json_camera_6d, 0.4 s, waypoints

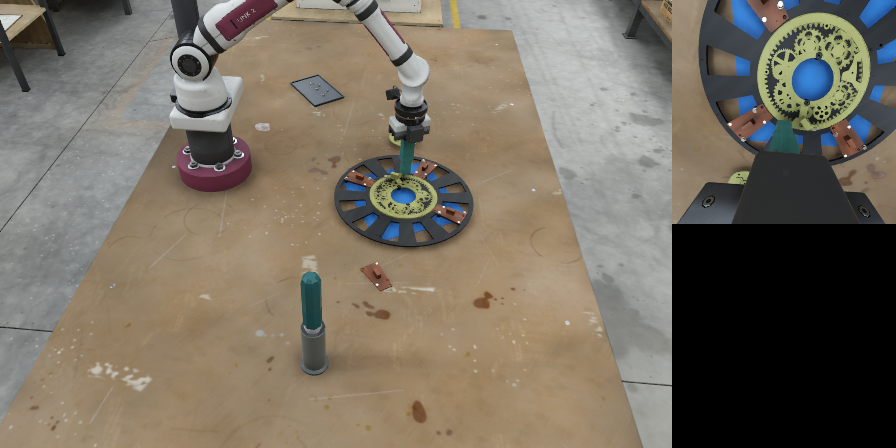R 161 -129 1255, 2 72 69, -95 23 -22, 0. Camera 1563, 0 -72 -69
{"arm": {"position": [0.161, -0.129, 1.255], "rotation": [0.315, 0.652, -0.689, -0.949, 0.228, -0.218], "gripper": 0.000}}

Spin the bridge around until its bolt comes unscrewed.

{"arm": {"position": [0.156, -0.124, 1.259], "rotation": [0.314, 0.655, -0.687, -0.949, 0.214, -0.230], "gripper": 0.000}}
